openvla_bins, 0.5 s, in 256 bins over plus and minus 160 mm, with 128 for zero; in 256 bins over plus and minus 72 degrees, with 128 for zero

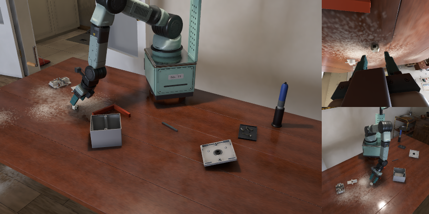R -409 -36 1613, -53 54 66, -50 42 -75, 52. Camera 820, 1 -87 -49

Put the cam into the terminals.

113 120 133 104 149 93 140
